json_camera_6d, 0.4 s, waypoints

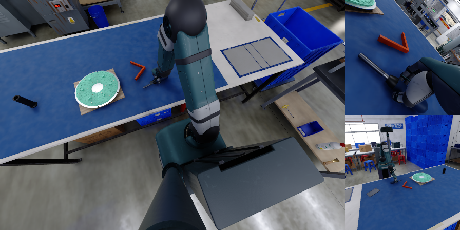R -109 -255 847, 2 35 94, -48 -82 32, 24, tips 16 28 124, 21 66 125, 4 66 125. Base. Camera 715, 0 -36 -93
{"arm": {"position": [-0.109, -0.255, 0.847], "rotation": [-0.877, 0.457, -0.151, -0.481, -0.817, 0.318], "gripper": 0.024, "thumb": [0.016, 0.028, 0.124], "index": [0.021, 0.066, 0.125], "middle": [0.004, 0.066, 0.125]}, "base": [0.000, 0.000, 0.000]}

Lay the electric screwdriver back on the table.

{"arm": {"position": [-0.109, -0.254, 0.847], "rotation": [-0.877, 0.456, -0.152, -0.481, -0.817, 0.319], "gripper": 0.032, "thumb": [0.016, 0.023, 0.124], "index": [0.021, 0.072, 0.125], "middle": [0.004, 0.072, 0.125]}, "base": [0.000, 0.000, 0.000]}
